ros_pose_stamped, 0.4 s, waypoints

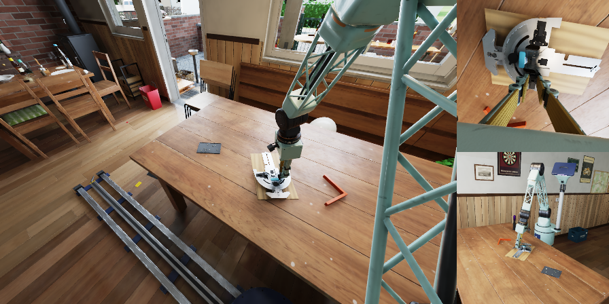R 616 267 809, 10 -15 -98, 84 55 0, 24. Base. Head 32 45. Camera 49 253 1444, 60 37 -71, 53 -85 0
pose: {position: {x: 0.6164, y: 0.2668, z: 0.8089}, orientation: {x: 0.474, y: 0.876, z: -0.040, w: 0.079}}
gripper: {position: 0.0239}
base: {forward: 0.0000, left: 0.0000, turn_left: 0.000}
head: {pan: 0.558, tilt: 0.785}

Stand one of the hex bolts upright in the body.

pose: {position: {x: 0.6150, y: 0.2671, z: 0.8169}, orientation: {x: 0.474, y: 0.876, z: -0.040, w: 0.080}}
base: {forward: 0.0000, left: 0.0001, turn_left: 0.000}
head: {pan: 0.565, tilt: 0.785}
